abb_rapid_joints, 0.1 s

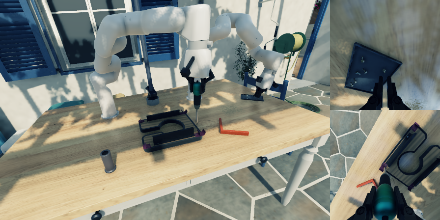R joints 35 39 13 54 -8 88 101, 539 101 278, 0 0 -100, -82 -57 0, 36. L joints -12 37 -53 114 36 65 -11, 298 717 47, -7 -27 -96, 96 -26 0, 8. Camera 1072 -184 487, -86 22 -46, 29 95 -8
T_ROB_R: MoveAbsJ [35.2,39.2,12.7,54.0,-8.0,87.7,100.7], vmax, fine, tool0;
T_ROB_R: g_MoveTo 36.2;
T_ROB_L: MoveAbsJ [-12.1,37.0,-53.3,114.0,35.7,64.8,-10.5], vmax, fine, tool0;
T_ROB_L: g_MoveTo 8.0;

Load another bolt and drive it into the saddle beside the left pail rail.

T_ROB_R: MoveAbsJ [35.3,39.2,12.7,53.8,-8.0,87.9,100.7], vmax, fine, tool0;
T_ROB_R: g_MoveTo 0.0;
T_ROB_L: MoveAbsJ [-12.0,37.5,-53.3,114.2,36.3,64.4,-10.8], vmax, fine, tool0;
T_ROB_L: g_MoveTo 9.0;
